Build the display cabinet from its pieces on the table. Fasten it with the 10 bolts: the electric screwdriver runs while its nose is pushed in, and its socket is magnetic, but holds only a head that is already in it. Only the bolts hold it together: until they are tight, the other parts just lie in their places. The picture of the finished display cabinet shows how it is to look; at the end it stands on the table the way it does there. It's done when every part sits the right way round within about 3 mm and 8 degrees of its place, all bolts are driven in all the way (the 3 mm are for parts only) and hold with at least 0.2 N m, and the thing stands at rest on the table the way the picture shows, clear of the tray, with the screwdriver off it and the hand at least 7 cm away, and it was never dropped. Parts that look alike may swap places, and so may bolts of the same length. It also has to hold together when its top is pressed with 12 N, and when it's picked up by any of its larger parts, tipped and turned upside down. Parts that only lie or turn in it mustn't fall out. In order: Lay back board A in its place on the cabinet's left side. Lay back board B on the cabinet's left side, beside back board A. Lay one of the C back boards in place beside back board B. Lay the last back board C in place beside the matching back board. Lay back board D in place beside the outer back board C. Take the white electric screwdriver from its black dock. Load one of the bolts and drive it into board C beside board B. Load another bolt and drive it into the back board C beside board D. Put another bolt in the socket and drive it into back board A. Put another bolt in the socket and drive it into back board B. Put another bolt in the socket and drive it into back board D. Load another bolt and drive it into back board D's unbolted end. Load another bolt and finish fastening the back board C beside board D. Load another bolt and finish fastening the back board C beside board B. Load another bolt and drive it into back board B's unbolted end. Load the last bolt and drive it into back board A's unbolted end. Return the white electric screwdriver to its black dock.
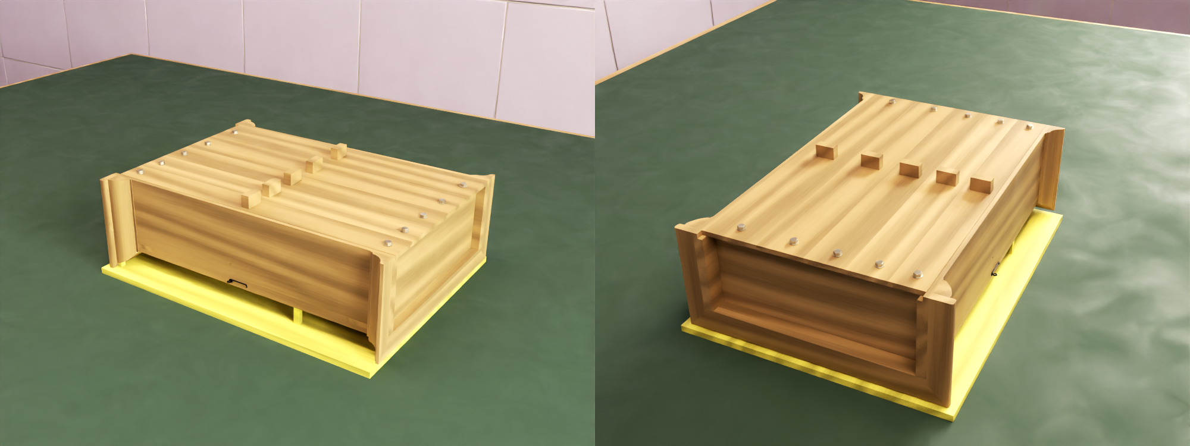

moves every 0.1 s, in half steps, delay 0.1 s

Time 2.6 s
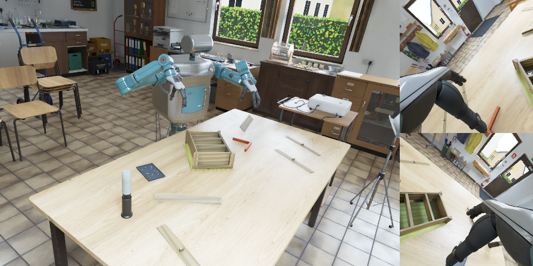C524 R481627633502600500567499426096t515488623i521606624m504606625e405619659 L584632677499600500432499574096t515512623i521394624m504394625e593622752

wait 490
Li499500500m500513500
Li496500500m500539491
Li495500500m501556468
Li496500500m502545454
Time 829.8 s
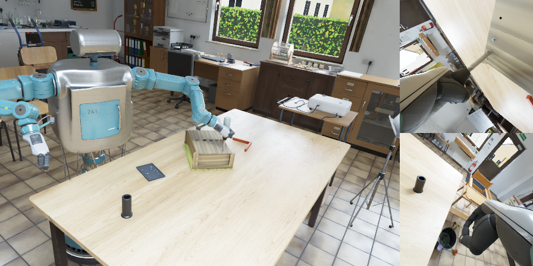C524 R369657490502600501562499421000t517540606i519550607m507544566e281605517 L560659624569530566441471575000t536435602i519466573m505466572e495615676

hold
hold
L499510497
hold
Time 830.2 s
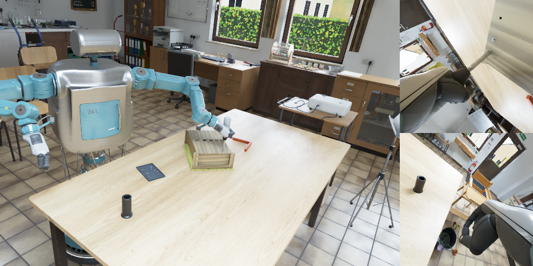C524 R369657490502600501562499421000t517540606i519550607m507544566e281605517 L560659624569530566441470575000t536435602i519466573m505466572e495615676

hold
L501510498
hold
L498512499
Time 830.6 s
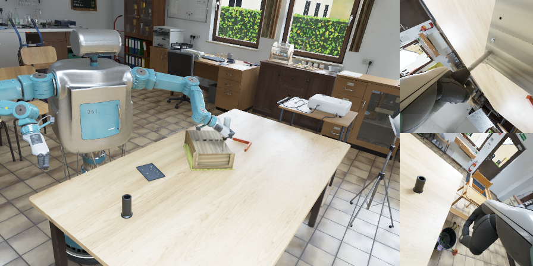C524 R369657490502600501562499421000t517540606i519550607m507544566e281605517 L560660624569529566441470575000t536435602i519466573m505466572e495615676

hold
L498510499
hold
hold
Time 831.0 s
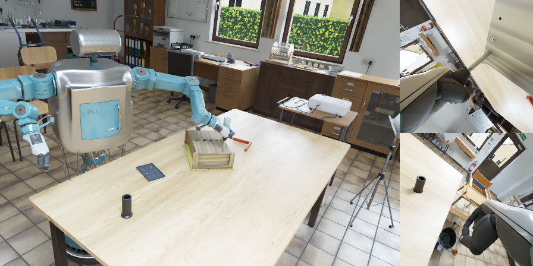C524 R369657490502600501562499421000t517540606i519550607m507544566e281605517 L560660624569530566441470575000t536435602i519466573m505466572e495615676

Lt498494496
L500510500
Lm502492481
hold
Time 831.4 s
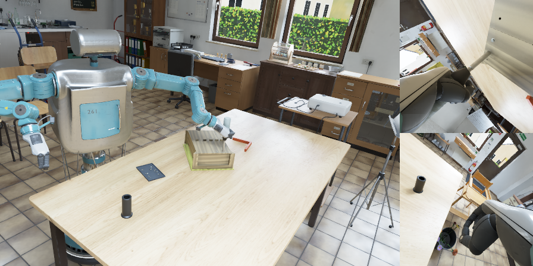C524 R369657490502600501562499421000t517540606i519550607m507544566e281605517 L560660624569529566441471575000t537435602i519466573m505466572e495616676

L498510499
hold
hold
hold
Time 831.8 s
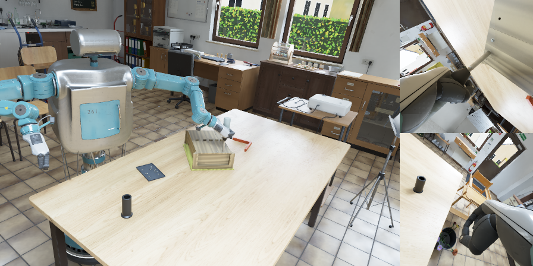C524 R369657490502600501562499421000t517540606i519550607m507544566e281605517 L560660624569529566441471575000t537435601i519466573m506466572e495616676

hold
hold
hold
hold
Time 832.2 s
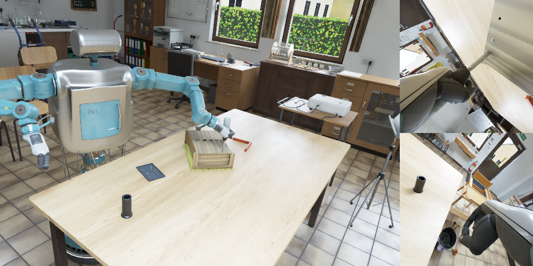C524 R369657490502600501562499421000t517540606i519550607m507544566e281605517 L560660624569529566441471575000t537435601i519466573m506466572e495616676

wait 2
L498504499m501492481
L498498499
L501496498
L501498498t497494497
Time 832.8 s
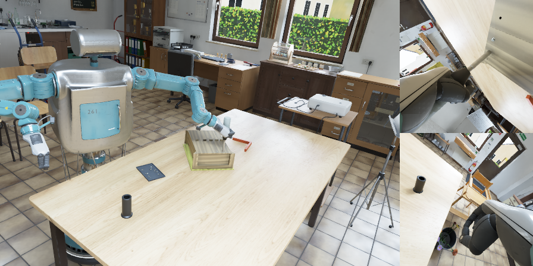C524 R369657490502600501562499421000t517540606i519550607m507544566e281605517 L560659624569529566441470575000t537435601i519466573m506466572e495615676

hold
L498500499
L500494500
L501486498
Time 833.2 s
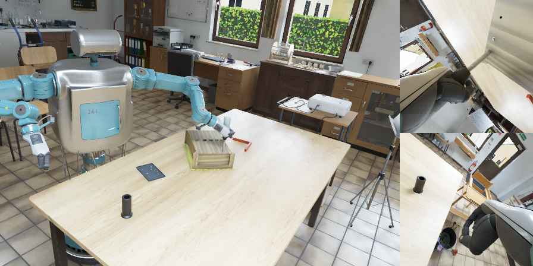C524 R369657490502600501562499421000t517540606i519550607m507544566e281605517 L560659624569529566441470575000t537435602i519466573m506466572e495615676

L501476498
L499468502i502491480
L499480504
R500500500
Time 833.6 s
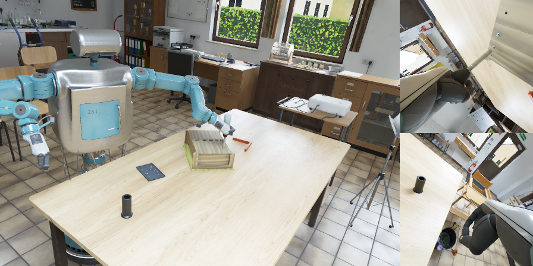C524 R369657490502600500562499421000t517540606i519550607m507544566e281605517 L560654624570528566441470575000t537435602i520466573m506466572e495614677

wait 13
Lm500492481
hold
hold
hold
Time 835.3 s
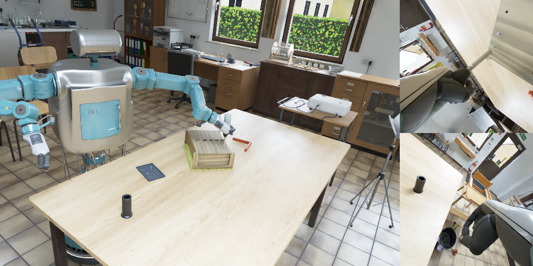C524 R369657490502600501562499421000t517540606i519550607m507544566e281605517 L560654624570528566441470575000t537435602i519466573m506466572e495614677

hold
Lm501492481
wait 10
Lm502492481
hold
hold
hold
hold
hold
Lm501492481
hold
hold
hold
hold
hold
Li501491480
hold
hold
hold
hold
hold
Lm500492481
Li502491480
R504504506500494500500t500501499i500500499m500500501 L499480497497502501500
R515510513500484500500t500498500i499505500m499500504 L496456494
R522514522503474499500t500495501i499509501 L477448474497508501500
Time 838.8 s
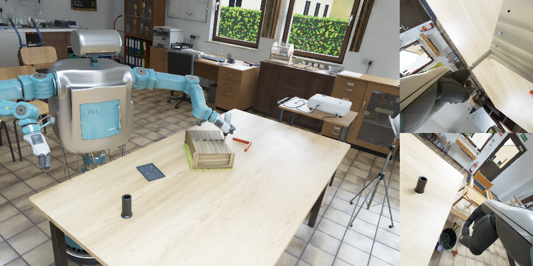C524 R370658491502600501566499425000t517540606i519552607m507544568e281605517 L560650623570529565442470576000t537435602i519466573m505466572e495613677

R527518528503468497500t500494501i499509501 L454456447499518502500m501492481
R532518530505464497500m500500502 L442466428500524500500e508496484
R534518530505464497500m500500502 L438474425500526500500
R534518530505464497500m500500502 L435478424499526502500
